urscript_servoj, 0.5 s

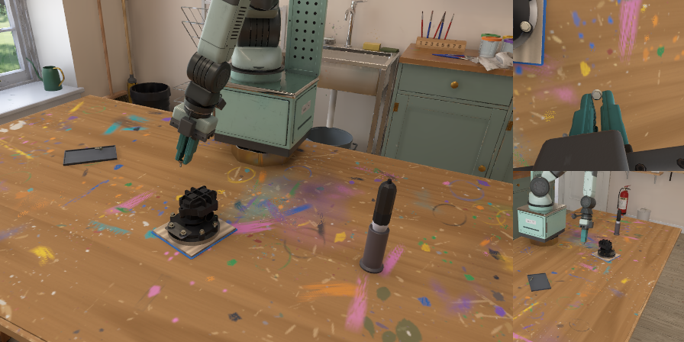R joints -31 42 -28 138 12 2 -9, 330 -62 113, 8 -29 -95, 9 -95 30, 11. Camera 1057 463 545, -80 -37 -47, -43 90 3
servoj([-0.5351, 0.7280, -0.4828, 2.4089, 0.2178, 0.0343, -0.1587])
rq_move(226)

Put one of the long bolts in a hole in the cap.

servoj([-0.5349, 0.6273, -0.3218, 2.3497, 0.4114, 0.0789, 0.0344])
rq_move(255)
